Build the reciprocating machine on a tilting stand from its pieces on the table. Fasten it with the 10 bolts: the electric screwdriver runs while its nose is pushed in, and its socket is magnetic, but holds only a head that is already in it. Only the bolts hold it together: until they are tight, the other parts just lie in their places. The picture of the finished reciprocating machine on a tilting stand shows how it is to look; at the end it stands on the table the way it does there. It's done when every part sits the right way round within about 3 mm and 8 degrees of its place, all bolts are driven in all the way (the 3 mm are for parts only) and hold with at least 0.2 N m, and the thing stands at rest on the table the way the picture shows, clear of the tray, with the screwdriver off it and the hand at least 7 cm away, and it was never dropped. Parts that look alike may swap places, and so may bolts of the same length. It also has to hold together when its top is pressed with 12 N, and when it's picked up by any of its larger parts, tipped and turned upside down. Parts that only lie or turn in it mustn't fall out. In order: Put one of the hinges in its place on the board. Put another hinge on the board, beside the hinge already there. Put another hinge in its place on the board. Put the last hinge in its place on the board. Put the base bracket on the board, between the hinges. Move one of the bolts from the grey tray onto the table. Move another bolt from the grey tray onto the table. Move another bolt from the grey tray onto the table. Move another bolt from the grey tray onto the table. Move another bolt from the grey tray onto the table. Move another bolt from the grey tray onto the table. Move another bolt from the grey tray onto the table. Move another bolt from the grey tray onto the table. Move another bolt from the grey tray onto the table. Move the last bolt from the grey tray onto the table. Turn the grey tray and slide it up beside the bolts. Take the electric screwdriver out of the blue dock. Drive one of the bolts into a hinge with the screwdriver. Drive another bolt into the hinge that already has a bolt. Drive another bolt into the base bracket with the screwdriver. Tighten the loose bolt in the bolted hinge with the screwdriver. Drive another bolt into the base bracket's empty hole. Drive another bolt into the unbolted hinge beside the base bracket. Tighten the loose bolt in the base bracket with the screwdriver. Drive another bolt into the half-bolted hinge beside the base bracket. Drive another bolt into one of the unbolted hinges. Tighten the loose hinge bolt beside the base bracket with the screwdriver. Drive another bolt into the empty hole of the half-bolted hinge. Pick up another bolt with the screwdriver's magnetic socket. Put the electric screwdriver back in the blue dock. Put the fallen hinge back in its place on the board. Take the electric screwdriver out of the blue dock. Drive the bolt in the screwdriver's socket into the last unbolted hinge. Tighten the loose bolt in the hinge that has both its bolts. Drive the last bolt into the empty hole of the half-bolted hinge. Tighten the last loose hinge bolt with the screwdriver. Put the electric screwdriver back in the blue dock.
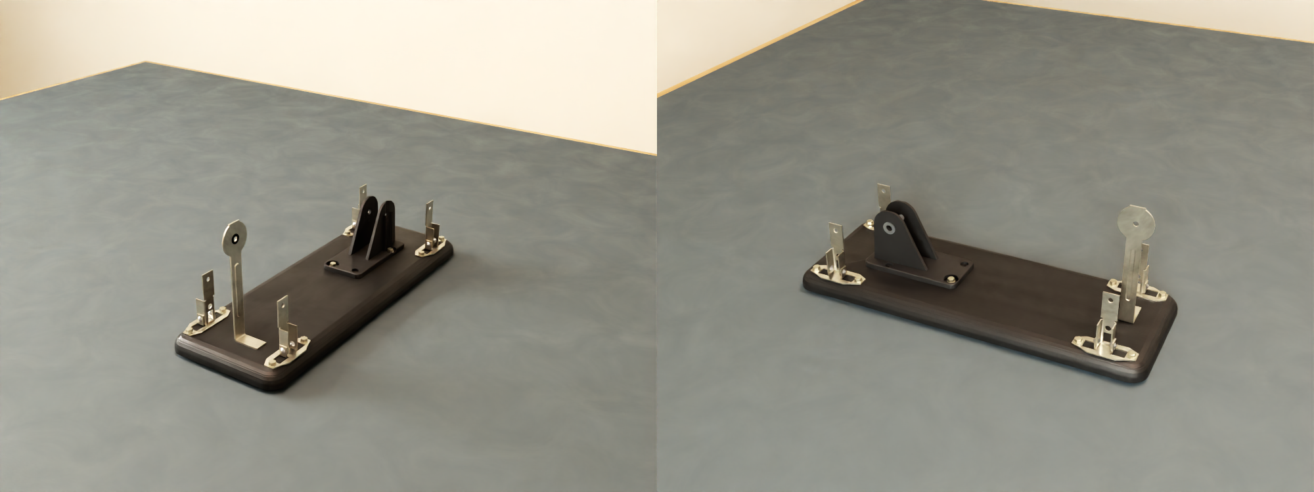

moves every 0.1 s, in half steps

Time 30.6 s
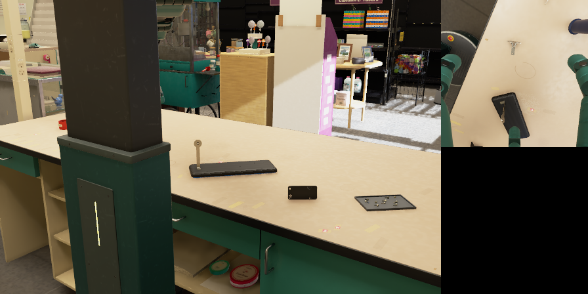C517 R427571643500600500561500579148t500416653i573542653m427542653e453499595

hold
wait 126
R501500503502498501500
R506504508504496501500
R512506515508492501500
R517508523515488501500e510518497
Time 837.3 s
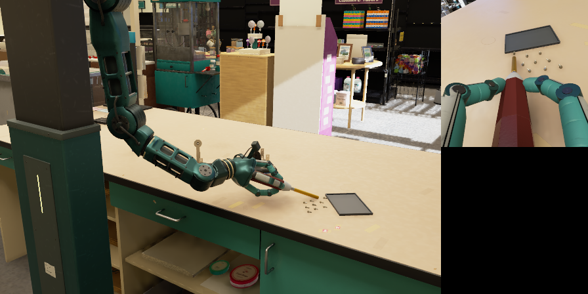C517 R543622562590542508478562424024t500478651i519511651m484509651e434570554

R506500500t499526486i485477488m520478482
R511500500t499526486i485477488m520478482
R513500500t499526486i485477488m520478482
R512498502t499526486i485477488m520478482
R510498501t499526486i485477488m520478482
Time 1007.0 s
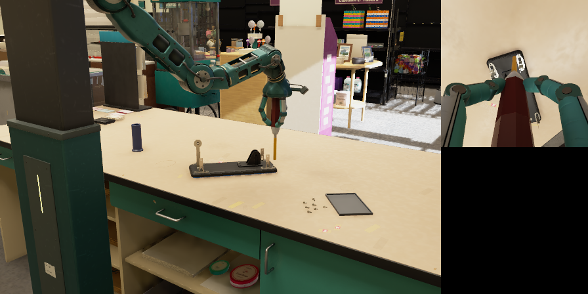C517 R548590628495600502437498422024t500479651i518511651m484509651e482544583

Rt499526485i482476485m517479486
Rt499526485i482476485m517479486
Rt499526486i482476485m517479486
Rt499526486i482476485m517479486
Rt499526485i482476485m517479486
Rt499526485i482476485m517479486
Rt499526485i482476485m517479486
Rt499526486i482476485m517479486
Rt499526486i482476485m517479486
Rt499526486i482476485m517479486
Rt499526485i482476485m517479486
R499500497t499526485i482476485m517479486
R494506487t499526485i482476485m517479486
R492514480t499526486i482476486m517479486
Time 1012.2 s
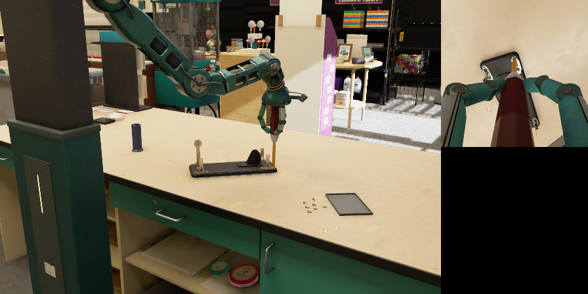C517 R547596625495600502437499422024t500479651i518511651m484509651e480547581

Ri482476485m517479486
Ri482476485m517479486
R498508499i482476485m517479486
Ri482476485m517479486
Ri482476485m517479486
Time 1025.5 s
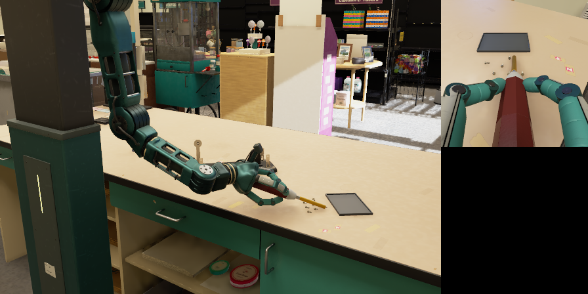C517 R543621543590544504481546413024t500479651i518511651m484509651e437569550

R502500505t499526486i482476485m518479485
R499498508i482476485m518479485
R497498508i482476485m518479485
Ri482476485m518479485
Ri482476485m518478485
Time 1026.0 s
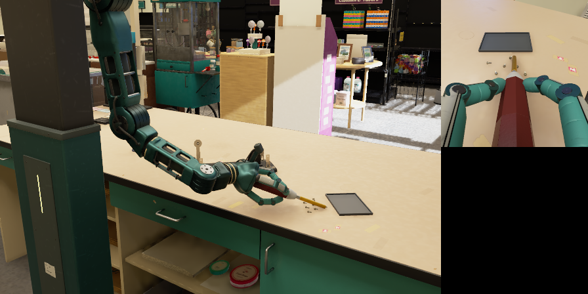C517 R543621545590544504481545413024t500479651i518511651m484509651e437570551

R499498497i482476485m518478485
R499498496i482476485m518478485
R493494495i482476485m518478485
R487490500i482476485m518478485
R480492510t499526486i482476485m518478485
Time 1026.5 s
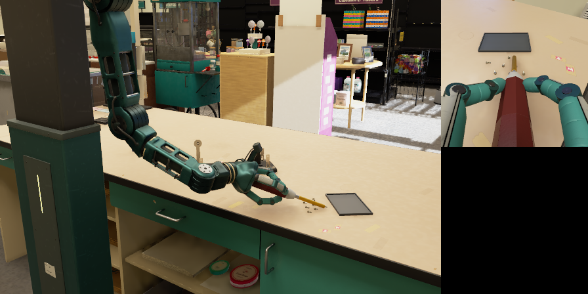C517 R542620544590544504481545413024t500479651i518511651m484509651e435570551

R476496519t499526486i482476485m518478485
R478502515t499526486i482476485m518478485
R485504505t499526486i482476485m518478485
R494502500t499526486i482476485m518478485
Rt499526486i482476485m518478485
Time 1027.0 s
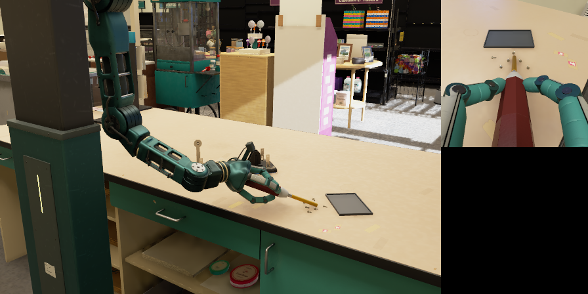C517 R538621547590544503481545413024t500479651i518511651m484509651e431570553

R498498499t499526486i482476485m518478485
Rt499526486i482476485m518478485
Rt499526486i482476485m518478485
Rt499526486i482476485m518478485
Rt499526486i482476485m518478485
Rt499526486i482476485m518478485
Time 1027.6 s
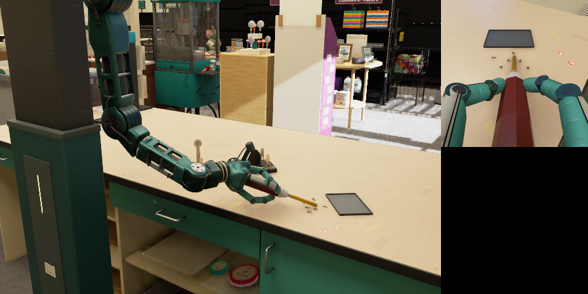C517 R538621547590544504481545413024t500479651i518511651m484509651e430570553

Rt499526486i482476485m518478485
Rt499526486i482476485m518478485
Rt499526486i482476485m518478485
Rt499526486i482476485m518478485
Rt499526486i482476485m518478485
Rt499526486i482476485m518478485
Rt499526486i482476485m518478485
Rt499526486i482476485m518478485
Rt499526486i482476485m518478485
Rt499526486i482476485m518478485
Rt499526486i482476485m518478485
Rt499526486i482476485m518478485
Rt499526486i482476485m518478485
Rt499526486i482476485m518478485
Rt499526486i482476485m518478485
Rt499526486i482476485m518478485
Rt499526486i482476485m518478485
Rt499526486i482476485m518478485
Rt499526486i482476485m518478485
Rt499526486i482476485m518478485
Rt499526486i482476485m518478485
Rt499526486i482476485m518478485
Rt499526486i482476485m518478485
Rt499526486i482476485m518478485
Rt499526486i482476485m518478485
Rt499526486i482476485m518478485
R500498500t499526486i482476485m518478485
R504498501506502502500t499526486i482476485m518478485
R506498502510504501500t499526486i482476485m518478485
R508500503513506500500t499526486i482476485m518478485
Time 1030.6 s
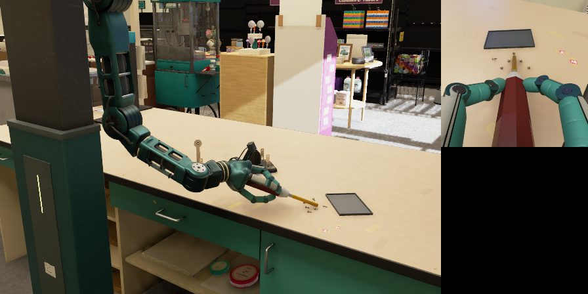C517 R538620547590544504479549416024t500479651i518511651m484509651e431570553

R508500503513506500500t499526486i482476485m518478485
R508498503513506500500t499526486i482476485m518478485
R509496503513504500500t499526486i482476485m518478485
R512498502511502500500t499526486i482476485m518478485
R515500501506502500500t499526486i482476485m518478485
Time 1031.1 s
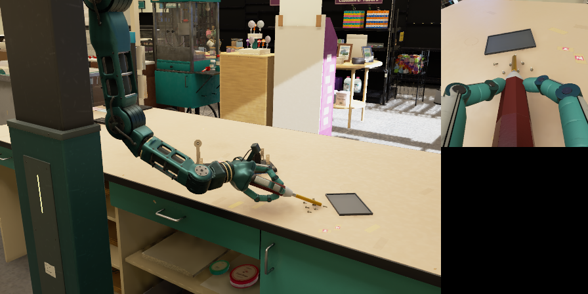C517 R541620548590544505476558422024t500479651i518511651m484509651e433570552

R519498500t499526486i482476485m518478485
R521498501t499526486i482476485m518478485
R518498502t499526486i482476485m518478485
R516498502t499526486i482476485m518478485
R511498500t499526486i482476485m518478485
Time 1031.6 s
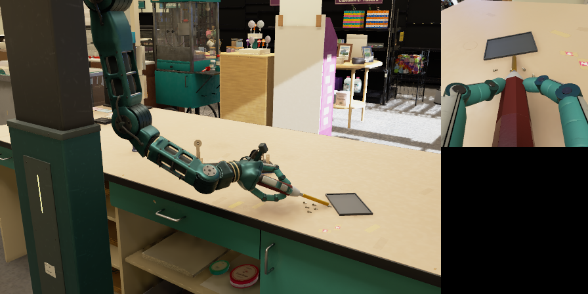C517 R547620548590544505476558423024t500479651i518511651m484509651e438569551

R500500500t499526486i482476485m518478485
R487498500t499526486i482476485m518478485
R479498499t499526486i482476485m518478485
R473502499t499525486i482476485m518478485
R473502497t499525486i482476485m518478485
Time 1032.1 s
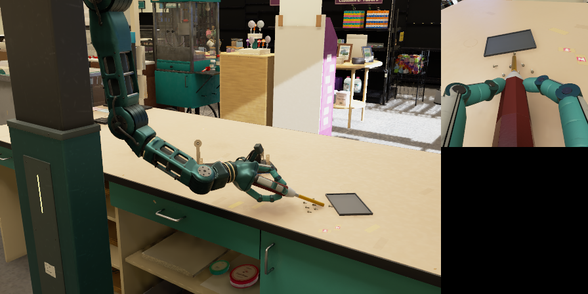C517 R542621548590544505476558423024t500479651i518511651m484509651e435570552

R484504498t499526486i482476485m518478485
R496504499t499526486i482476485m518478485
R504502499t499525486i482476485m518478485
R508500501t499525486i482476485m518478485
R506500500t499525486i482476485m518478485
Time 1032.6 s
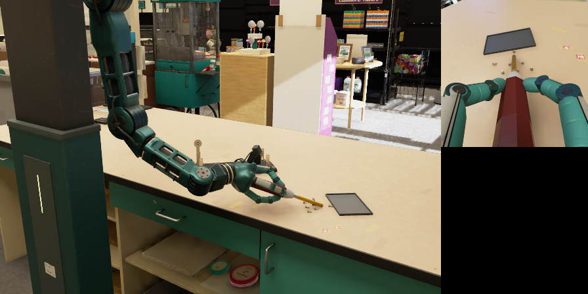C517 R542622548590544505476558423024t500479651i518511651m484509651e435570552

R504498499t499525486i482476485m518478485
Rt499525486i482476485m518478485
Rt499525486i482476485m518478485
Rt499525486i482476485m518478485
Rt499525486i482476485m518478485
Rt499525486i482476485m518478485
Rt499525486i482476485m518478485
Rt499525486i482476485m518478485
Rt499525486i482476485m518478485
Rt499525486i482476485m518478484
Rt499525486i482476485m518478484
Rt499525486i482476485m518478484
Rt499525486i482476485m518478485
Rt499525486i482476485m518478485
Rt499525486i482476485m518478484
Rt499525486i482476485m518478484
Rt499525486i482476485m518478484
Rt499525486i482476485m518478484
Rt499525486i482476485m518478484
Rt499525486i482476485m518478484
Rt499525486i482476485m518478484
Rt499525486i482476485m518478484
Rt499525486i482476485m518478484
Rt499525486i482476485m518478484
Rt499525486i482476485m518478484
Rt499525486i482476485m518478484
Rt499525486i482476485m518478484
Rt499525486i482476485m518478484
Rt499525486i482476485m518478484
Rt499525486i482476485m518478484
Rt499525486i482476485m518478484
Rt499525486i482476485m518478484
Rt499525486i482476485m518478484
Rt499525486i482476485m518478484
Rt499525486i482476485m518478484
Rt499525486i482476485m518478484
R500500500t499525486i482476485m518478484
R504498499t499525486i482476485m518478484
R508498501t499525486i482476485m518478484
